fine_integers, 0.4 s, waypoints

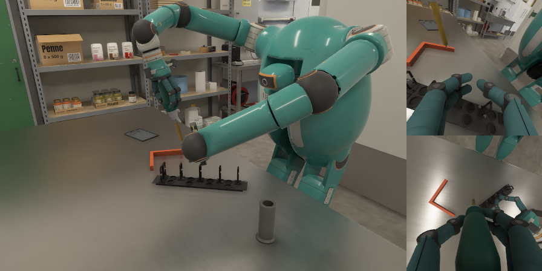R 489 -139 1008, -22 15 -96, -26 94 20, 26, tips 0 -22 145, 12 22 146, -12 20 147. L 435 -10 864, -53 -71 -47, -85 48 23, 7, tips 0 13 145, 12 -11 147, -12 -12 146. Base. Camera 883 732 1259, -48 -80 -36, -85 52 -2
48918,-13902,100827,4180,-28989,-2649,2598,0,-2238,14473,1151,2155,14630,-1152,1985,14664,43490,-959,86425,11737,-17246,4061,723,0,1284,14545,1152,-1147,14653,-1151,-1152,14621,0,0,0

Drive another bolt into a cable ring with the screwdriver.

52303,-7631,97850,5335,-30927,68,1118,0,612,13098,1151,-136,13718,-1152,223,14005,43417,-966,86374,11736,-17238,4061,764,0,1297,14522,1151,-1174,14641,-1151,-1184,14633,4,14,0
